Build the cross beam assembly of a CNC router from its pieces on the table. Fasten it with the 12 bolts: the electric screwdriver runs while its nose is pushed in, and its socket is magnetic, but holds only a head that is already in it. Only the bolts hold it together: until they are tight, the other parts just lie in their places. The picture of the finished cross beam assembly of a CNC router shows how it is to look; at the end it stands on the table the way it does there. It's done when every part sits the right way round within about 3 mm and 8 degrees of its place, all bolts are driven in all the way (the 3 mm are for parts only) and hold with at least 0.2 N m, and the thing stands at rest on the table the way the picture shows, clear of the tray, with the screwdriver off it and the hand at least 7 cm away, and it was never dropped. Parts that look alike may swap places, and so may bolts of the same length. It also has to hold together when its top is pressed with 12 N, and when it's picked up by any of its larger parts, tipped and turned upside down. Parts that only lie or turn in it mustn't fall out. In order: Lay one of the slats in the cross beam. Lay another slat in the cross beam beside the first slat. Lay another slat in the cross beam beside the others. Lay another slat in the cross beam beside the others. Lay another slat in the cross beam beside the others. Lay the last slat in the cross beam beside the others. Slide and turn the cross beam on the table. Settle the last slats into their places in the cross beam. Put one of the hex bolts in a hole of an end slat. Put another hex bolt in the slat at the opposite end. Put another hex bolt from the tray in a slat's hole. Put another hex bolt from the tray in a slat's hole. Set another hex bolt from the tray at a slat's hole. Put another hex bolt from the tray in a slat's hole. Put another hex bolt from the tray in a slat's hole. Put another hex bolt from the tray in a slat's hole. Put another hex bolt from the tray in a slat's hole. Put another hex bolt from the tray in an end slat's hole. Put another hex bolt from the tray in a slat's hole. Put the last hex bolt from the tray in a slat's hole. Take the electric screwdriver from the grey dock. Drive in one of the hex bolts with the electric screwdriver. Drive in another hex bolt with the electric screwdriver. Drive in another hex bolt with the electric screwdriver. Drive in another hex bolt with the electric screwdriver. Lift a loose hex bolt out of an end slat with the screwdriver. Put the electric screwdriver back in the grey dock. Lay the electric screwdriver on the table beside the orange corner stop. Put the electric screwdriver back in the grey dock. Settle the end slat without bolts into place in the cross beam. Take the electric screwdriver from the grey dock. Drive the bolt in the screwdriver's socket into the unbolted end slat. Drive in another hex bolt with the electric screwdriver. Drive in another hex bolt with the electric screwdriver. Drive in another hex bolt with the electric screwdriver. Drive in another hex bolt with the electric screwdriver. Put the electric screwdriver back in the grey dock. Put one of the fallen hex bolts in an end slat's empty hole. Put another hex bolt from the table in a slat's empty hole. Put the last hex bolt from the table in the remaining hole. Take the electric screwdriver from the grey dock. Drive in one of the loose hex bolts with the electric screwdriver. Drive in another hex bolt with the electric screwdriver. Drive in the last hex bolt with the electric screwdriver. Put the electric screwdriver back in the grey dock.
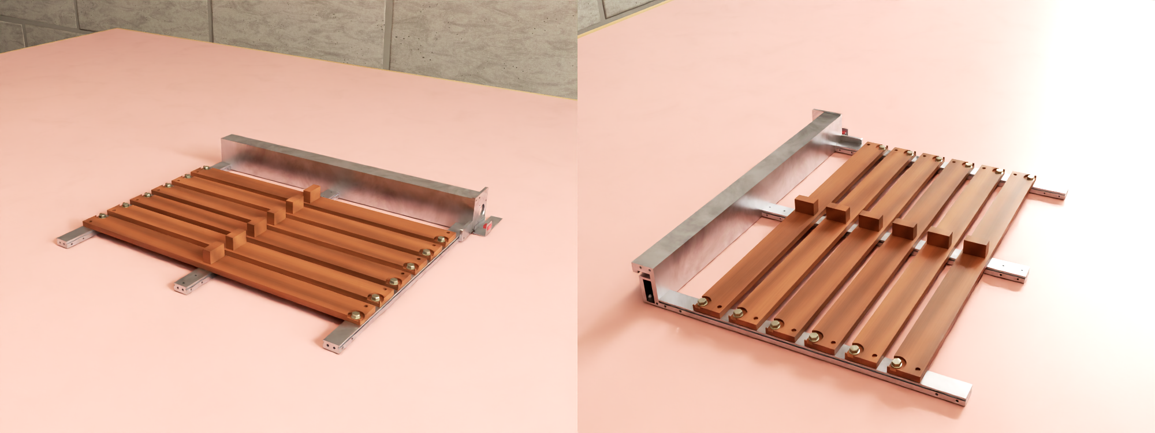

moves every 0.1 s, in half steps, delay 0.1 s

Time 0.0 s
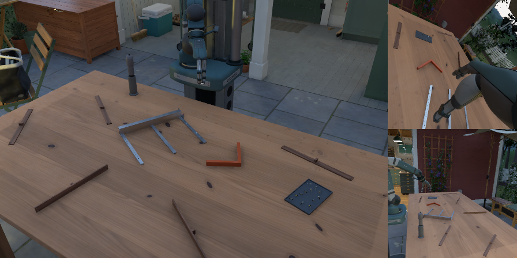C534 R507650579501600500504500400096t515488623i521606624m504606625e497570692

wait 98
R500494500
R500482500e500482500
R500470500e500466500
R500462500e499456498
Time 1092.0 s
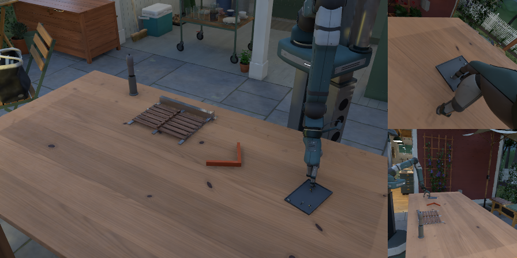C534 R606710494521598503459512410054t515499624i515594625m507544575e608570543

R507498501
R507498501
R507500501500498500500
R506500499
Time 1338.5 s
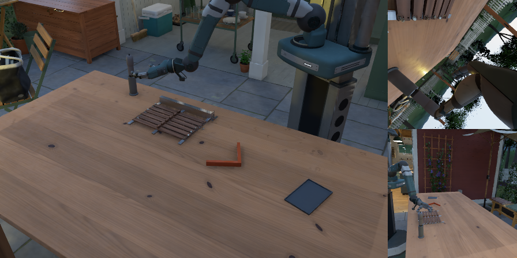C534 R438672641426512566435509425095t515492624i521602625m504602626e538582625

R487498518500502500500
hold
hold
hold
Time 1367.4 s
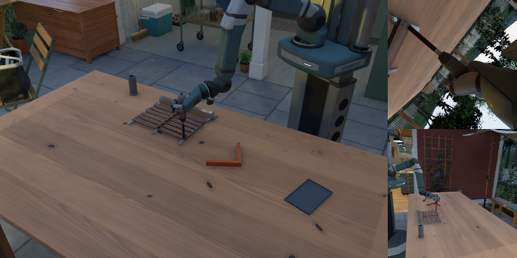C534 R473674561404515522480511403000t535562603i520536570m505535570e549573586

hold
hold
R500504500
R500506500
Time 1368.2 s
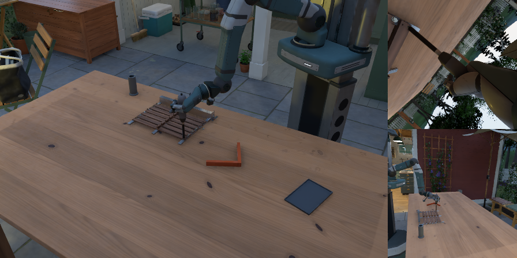C534 R473675561404515522480511403000t535562603i519536570m505535570e549574586

hold
hold
R498506501
Ri501509488
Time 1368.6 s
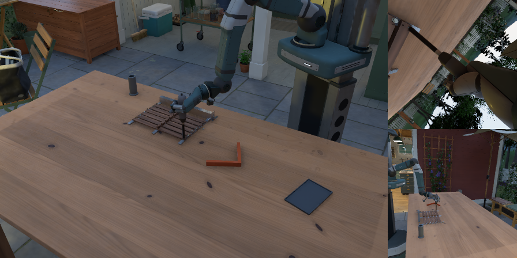C534 R473675561404515522480511403000t535562603i519536570m505535570e549574586

R501506502
R501506502
hold
R501506502
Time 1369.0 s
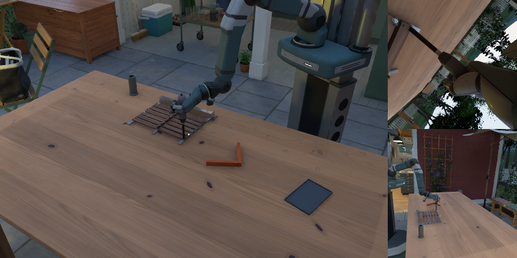C534 R473675560404515522480512403000t535562603i520536569m505535570e548574586

R501506502
hold
R499506503
hold
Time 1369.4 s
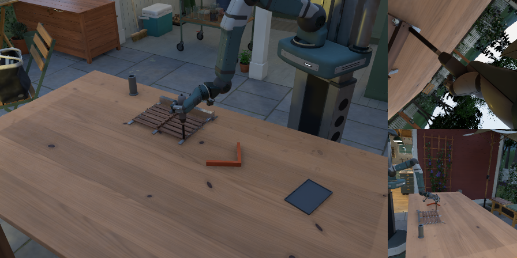C534 R473675560404515522480512403000t535562603i520536569m505535570e548574586

R501508502
R501506502m501509487
hold
hold
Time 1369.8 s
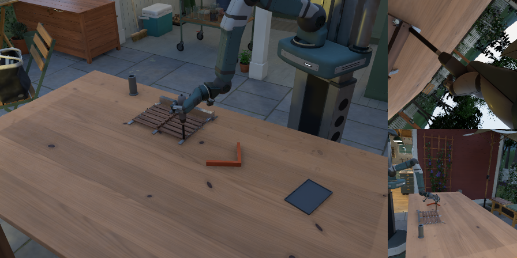C534 R473675560404515522480512403000t535562603i520536569m506535570e548574586

Ri501510489
hold
R499506503
hold
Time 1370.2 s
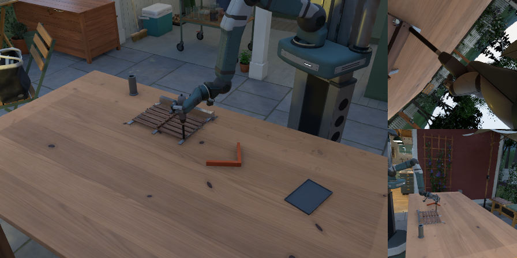C534 R473676560404515522480512403000t535562603i520536570m506535570e548574586

R501506502
hold
Rm500509487
hold
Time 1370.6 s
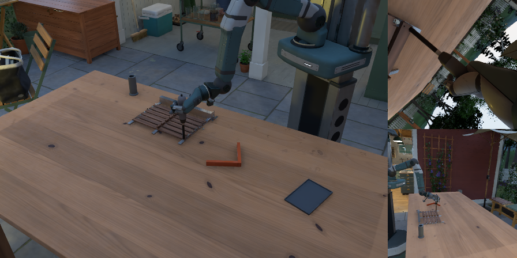C534 R473676560404515522480512403000t535562603i520536570m506535570e548575586

hold
hold
hold
R499506503
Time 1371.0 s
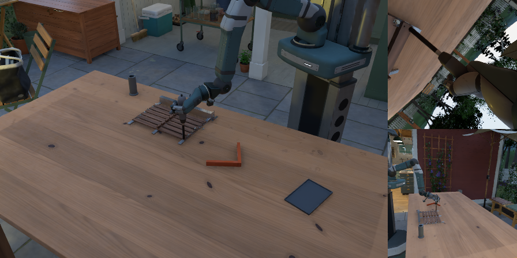C534 R473676560404515522480512403000t535562603i520536570m505535570e548575586

hold
hold
hold
hold
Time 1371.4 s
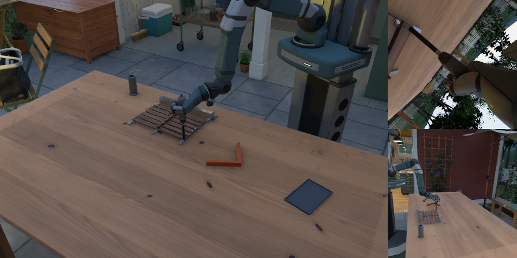C534 R473676560404515522480512403000t535562603i520536570m505535570e548575586

R501506502
hold
hold
hold
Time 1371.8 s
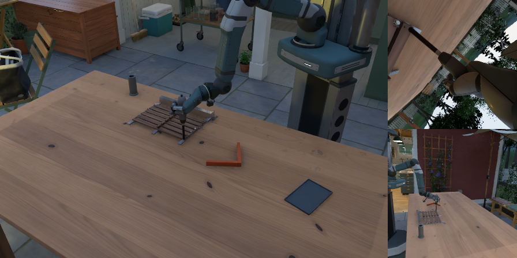C534 R473676560403515521480512403000t535563603i520537571m505536571e548575586

Rt500503499
Ri501509487m501508486
hold
R498504505
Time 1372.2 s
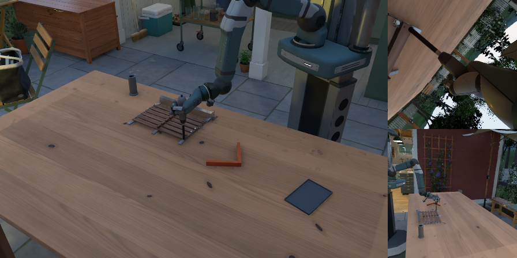C534 R473676560403515521480512403000t535563603i520537570m505535571e548575586

R500500504m501508486
R506498490507496505500
R513496473517490511500
R518498461524486514500
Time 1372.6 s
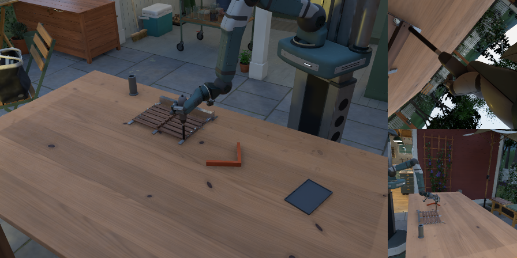C534 R474675559403512520482516403000t536563603i520536570m506535570e549575585

R521498459526486515500m500508486
R524500460526484515500
R526504459526484515500i500509488
R526506463524486514500
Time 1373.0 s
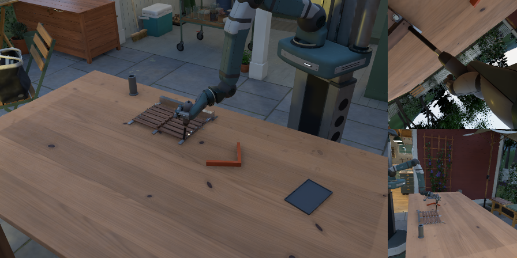C534 R478674549401498510490534406000t536563603i520536569m505535570e551575581

R524504469521488514500
R516502480514492509500
R506496490
R498486501496502497500
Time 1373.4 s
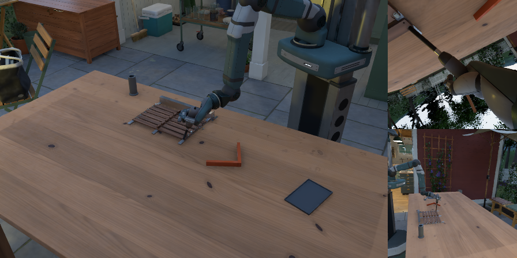C534 R482674544401489501494545411000t536563603i520536570m505535570e552577577

R492478511491504496500
R492482511493504495500
hold
R499498503
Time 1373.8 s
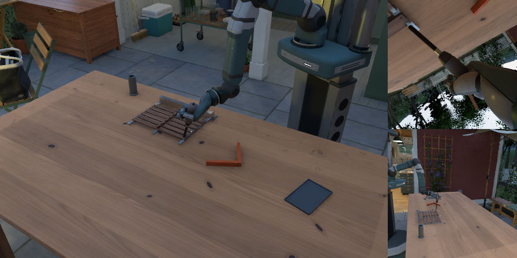C534 R481671545400491504493542409000t536563603i520536570m506535570e553574578

hold
R500498500
hold
hold
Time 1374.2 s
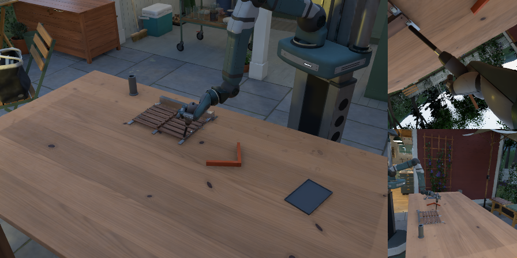C534 R481671545400491504493542409000t536563603i520536570m506535570e553574578

hold
hold
hold
hold
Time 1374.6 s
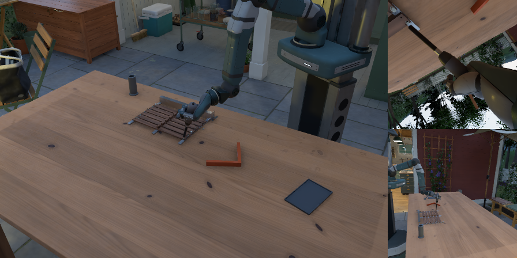C534 R481671545400491504493542409000t536563603i520536570m506535570e553573578

Ri501509487
hold
Rm500509487
hold
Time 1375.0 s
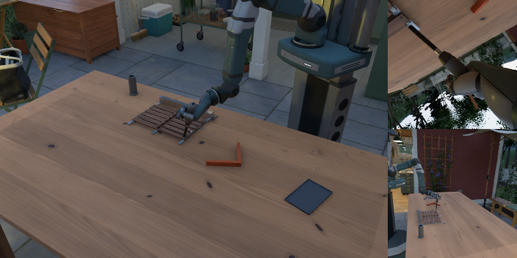C534 R481671545400491504493542409000t536563603i520536569m506535570e553573578

hold
Ri500509488
hold
hold
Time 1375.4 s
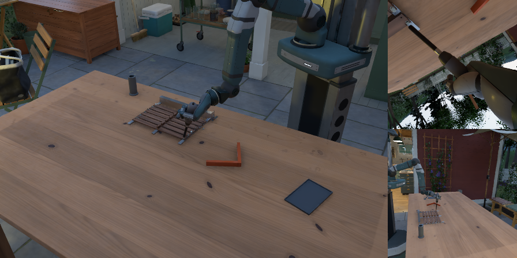C534 R481671545400491504493542409000t536563603i520536569m505535570e553574578

hold
hold
hold
hold
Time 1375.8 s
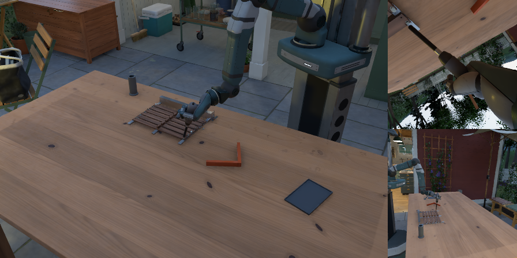C534 R481671545400491504493542409000t536563603i520536569m505535570e553574578

hold
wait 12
R498494505496502497500
R494478519490506494500
R489466535484510491500m500509488
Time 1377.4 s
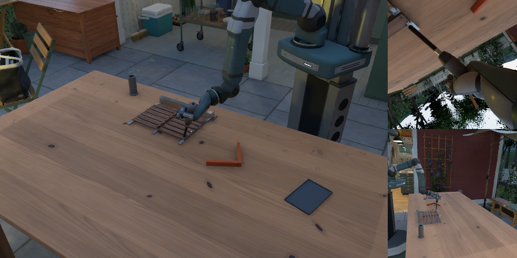C534 R481670546400492505492540409000t536563603i520536569m505535570e553572580

R489470551479514486500
R491482564476518486500
R495492571475518486500
R497498574473520487500
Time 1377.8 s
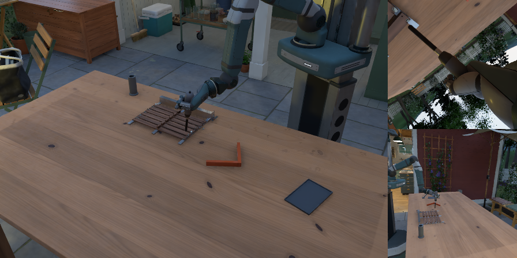C534 R479666556401502515486528405000t536563603i520536569m505535570e553567585

R501510574475518488500
R504520566479516491500
R504524541488510495500
R504522516
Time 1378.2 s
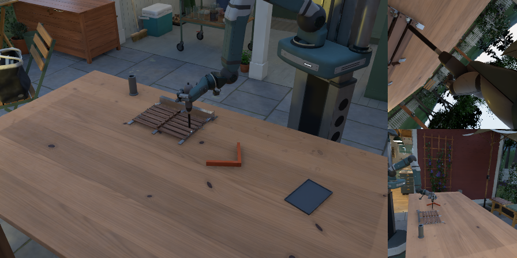C534 R479668572405514526475512404000t536563603i520536569m505535570e550566591

R502512504
hold
hold
hold
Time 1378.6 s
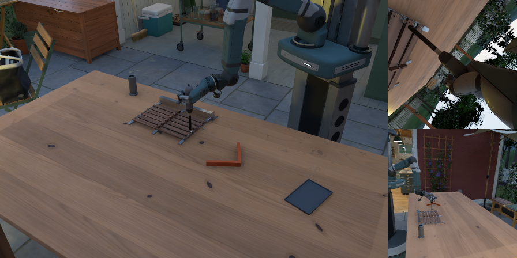C534 R480671574405514528474510404000t536563603i520536569m505535570e549569591

Rm501509487
hold
hold
Rm500509487
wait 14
R499500494
R499500482500496500500
R497502474501494502500
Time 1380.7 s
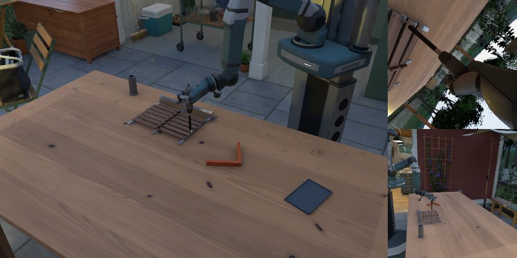C534 R480671573405514527474510404000t536563603i520536569m506535570e549569591

R496502471499494503500
R497504477499496503500
R498508488
R501508493
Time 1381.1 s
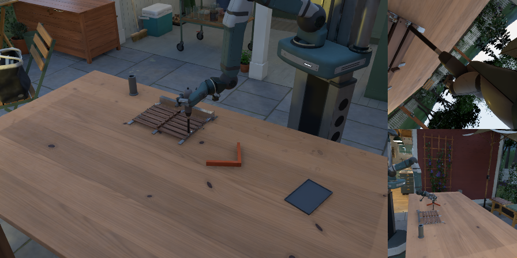C534 R479672568404512524477510403000t536563603i520536569m506535570e549571589

R501506497
R502504499
R502504499
hold
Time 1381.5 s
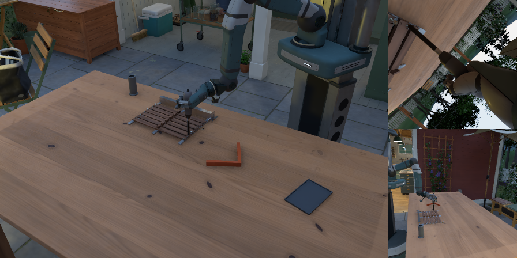C534 R479673567404512524477510403000t536563603i520536569m506535570e548573588

R500504500m500509486
hold
hold
hold
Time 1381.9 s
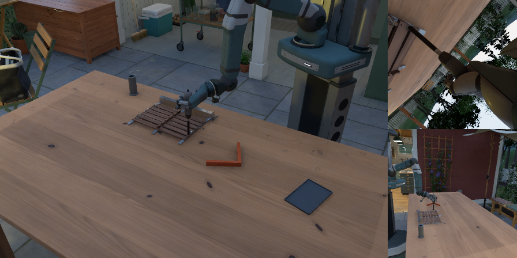C534 R479674567404512524477510403000t536563603i520536569m505535570e548573588

Rm500509487
hold
hold
hold
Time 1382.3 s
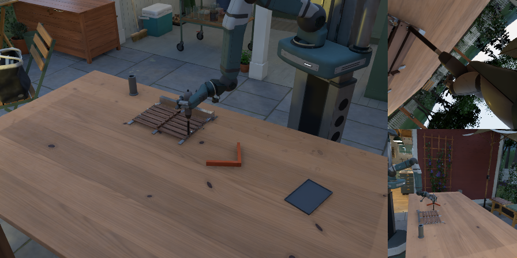C534 R479674567404513524477510403000t536563603i520536569m505535570e548573588

R501502502
R501502506
R500502509i500509489
R496502509
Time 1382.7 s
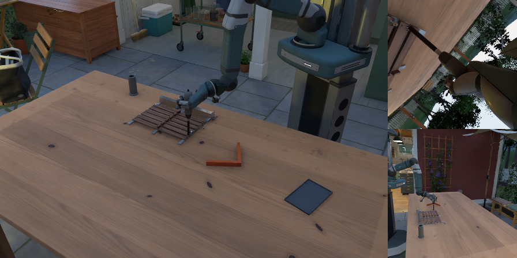C534 R479674567404513524477510403000t536563603i520536569m505535570e548573588

R492502507
R491500500503500501500
R493500495
R498500492501498502500
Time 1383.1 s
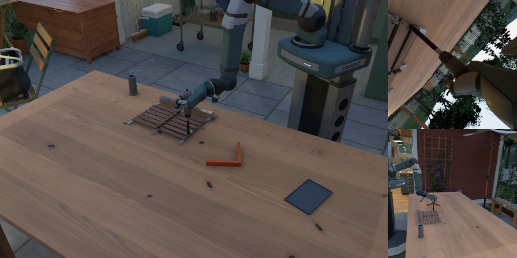C534 R478674568404513525476510403000t536563603i519537569m505535570e548573589

R504500491m501509487
R507500496i501509488
R507500501
R506500506
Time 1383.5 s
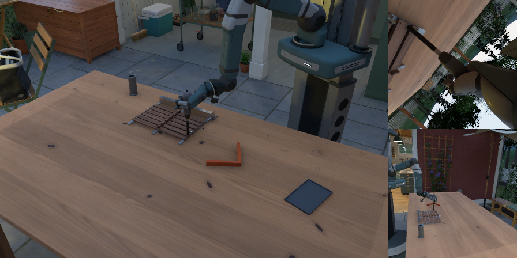C534 R478674567404512524477510403000t536563603i519536569m505535570e548573588

R501500506
R495500503
R491502500
R496500500
